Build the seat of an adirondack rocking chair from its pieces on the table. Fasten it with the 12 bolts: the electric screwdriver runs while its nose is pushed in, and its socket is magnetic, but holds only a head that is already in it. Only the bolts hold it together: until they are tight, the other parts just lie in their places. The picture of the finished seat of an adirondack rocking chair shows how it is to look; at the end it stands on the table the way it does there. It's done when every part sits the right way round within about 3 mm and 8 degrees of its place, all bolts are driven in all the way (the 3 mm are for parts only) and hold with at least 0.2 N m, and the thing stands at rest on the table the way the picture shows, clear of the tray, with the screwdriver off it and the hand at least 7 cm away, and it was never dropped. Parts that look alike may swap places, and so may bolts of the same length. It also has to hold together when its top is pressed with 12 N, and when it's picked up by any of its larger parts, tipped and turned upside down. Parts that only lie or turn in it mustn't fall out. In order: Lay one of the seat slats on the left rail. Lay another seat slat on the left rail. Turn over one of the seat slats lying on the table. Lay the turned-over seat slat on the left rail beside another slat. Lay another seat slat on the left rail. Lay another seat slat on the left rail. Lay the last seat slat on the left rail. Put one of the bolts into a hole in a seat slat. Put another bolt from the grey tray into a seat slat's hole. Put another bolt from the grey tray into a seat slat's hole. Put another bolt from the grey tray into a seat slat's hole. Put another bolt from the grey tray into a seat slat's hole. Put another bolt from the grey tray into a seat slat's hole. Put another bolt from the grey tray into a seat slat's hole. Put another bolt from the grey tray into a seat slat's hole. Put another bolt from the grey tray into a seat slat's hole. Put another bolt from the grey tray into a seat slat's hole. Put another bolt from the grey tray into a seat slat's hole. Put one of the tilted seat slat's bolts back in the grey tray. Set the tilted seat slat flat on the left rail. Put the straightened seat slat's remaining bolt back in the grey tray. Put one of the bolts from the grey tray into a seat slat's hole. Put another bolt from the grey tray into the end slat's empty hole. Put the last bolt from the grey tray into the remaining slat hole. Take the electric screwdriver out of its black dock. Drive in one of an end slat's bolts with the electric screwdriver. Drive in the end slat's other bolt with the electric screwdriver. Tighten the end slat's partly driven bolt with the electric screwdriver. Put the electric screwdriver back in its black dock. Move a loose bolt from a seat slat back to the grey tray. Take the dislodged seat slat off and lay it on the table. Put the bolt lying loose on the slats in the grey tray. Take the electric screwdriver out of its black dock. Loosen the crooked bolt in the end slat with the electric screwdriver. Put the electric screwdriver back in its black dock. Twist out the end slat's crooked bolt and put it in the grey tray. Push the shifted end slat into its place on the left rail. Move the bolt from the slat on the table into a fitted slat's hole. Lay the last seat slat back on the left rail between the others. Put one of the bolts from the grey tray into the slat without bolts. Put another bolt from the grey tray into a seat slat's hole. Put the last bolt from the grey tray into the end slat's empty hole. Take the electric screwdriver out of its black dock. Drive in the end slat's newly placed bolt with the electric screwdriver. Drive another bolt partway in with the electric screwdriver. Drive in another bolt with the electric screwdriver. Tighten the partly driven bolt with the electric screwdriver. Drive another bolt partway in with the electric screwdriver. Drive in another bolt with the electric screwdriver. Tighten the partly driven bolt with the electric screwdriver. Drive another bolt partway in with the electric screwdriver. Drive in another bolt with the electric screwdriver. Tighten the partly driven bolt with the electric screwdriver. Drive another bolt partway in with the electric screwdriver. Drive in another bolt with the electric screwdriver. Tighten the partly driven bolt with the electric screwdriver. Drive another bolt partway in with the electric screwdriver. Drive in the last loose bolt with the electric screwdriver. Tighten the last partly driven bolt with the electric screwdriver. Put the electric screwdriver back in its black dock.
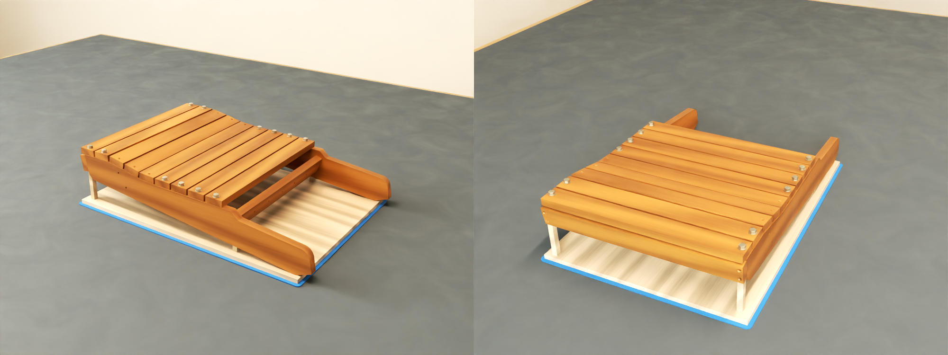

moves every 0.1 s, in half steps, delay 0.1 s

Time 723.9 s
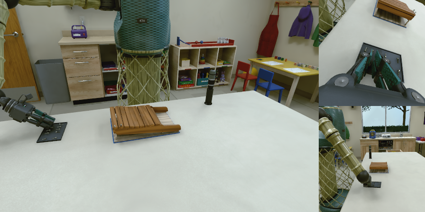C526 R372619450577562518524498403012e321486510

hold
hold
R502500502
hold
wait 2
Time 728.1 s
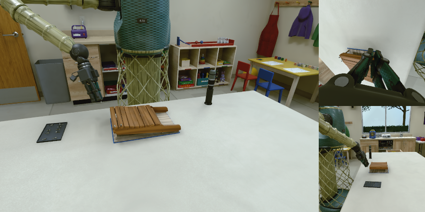C526 R423598475534588467514530594006e307485528

R537496520511564485500
R537494518509564483500
R539494518509564483500
R539496518507564482500e528554472
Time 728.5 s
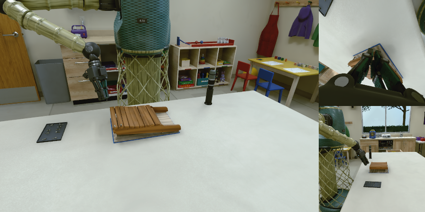C526 R432597480525588459564516575006e310494523

R539496520505564482500
R539506522503556484500
R541522521501544486500
R535536516499528490500
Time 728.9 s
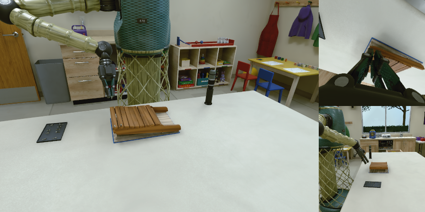C526 R440597484517587454592503539006e317505517

R519540509500512496500
R504530504
hold
hold
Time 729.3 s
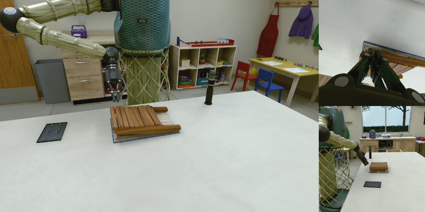C526 R444604486514586452596499527006e323514513

hold
hold
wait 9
R502500498
R503502492
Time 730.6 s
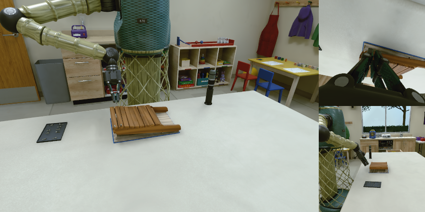C526 R444604486514586452596499527006e323513513

R505504488
R505504486
R503502488
R503502490
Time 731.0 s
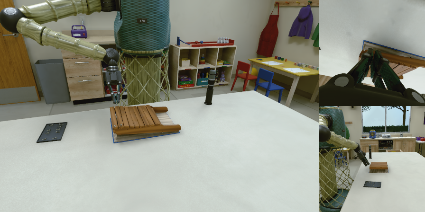C526 R445605484514586452596499527006e324513512

hold
R502500496e500506504
hold
R500502500
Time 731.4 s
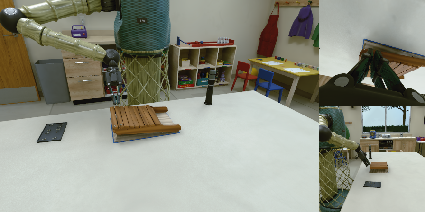C526 R446605482514586452596499527006e324514511

hold
hold
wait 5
R500502500
hold
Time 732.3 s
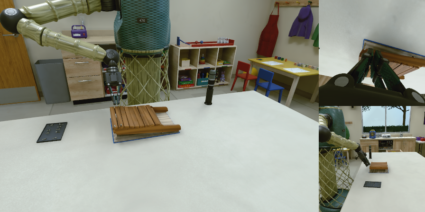C526 R446606482514586452596499527006e324514512

R502504500
R502504500
R500504500
R500504500
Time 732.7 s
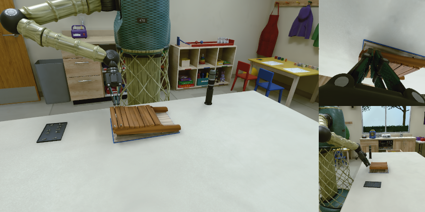C526 R446606482514586452596499527006e324515511

R500504500
R500504500
R500504500
hold
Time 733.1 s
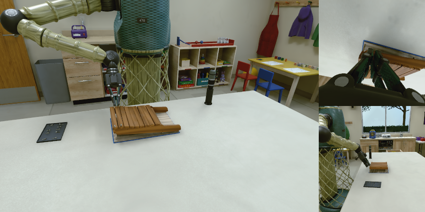C526 R445607482514586452596499527006e324515512

hold
R500500500
hold
hold
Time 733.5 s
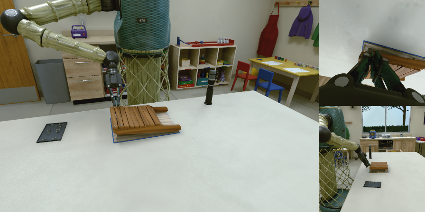C526 R445608482514586452596499527006e324515512

R502500500
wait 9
R500500500500500500515
R500500500500500500507
hold
hold
hold
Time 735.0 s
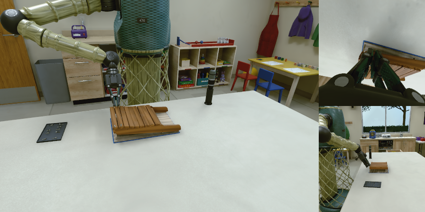C526 R445608482514586452596499527013e325515512

hold
hold
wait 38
R502484500
R500464500
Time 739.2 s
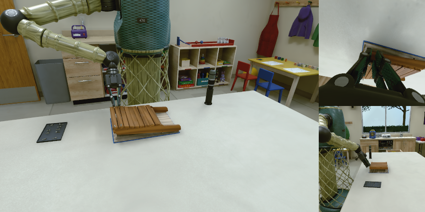C526 R445608482514586452596499527013e325515512

R486450493500496504500
R467446486503492512500
R444462473506478526500
R428490466510464539503e482438505
